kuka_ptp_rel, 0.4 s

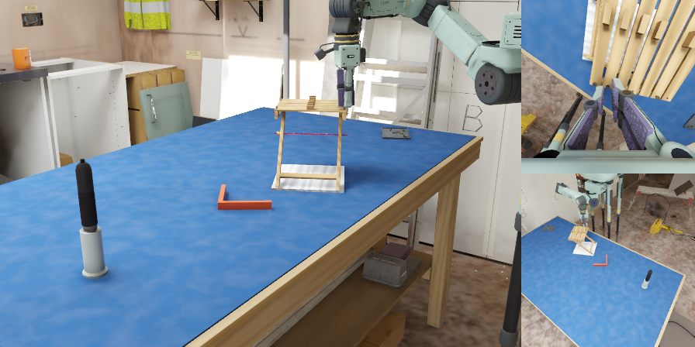R joints 37 118 -76 114 -57 91 40, 577 187 227, -4 -1 -100, 65 -76 -2, 12. Torso joints 621. Base. Camera -122 1554 529, 56 -77 -32, -81 -58 -1

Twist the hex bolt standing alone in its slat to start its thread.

PTP_REL {A1 -1.88, A2 -5.04, A3 2.66, A4 -0.27, A5 -3.97, A6 5.26, A7 -26.99}
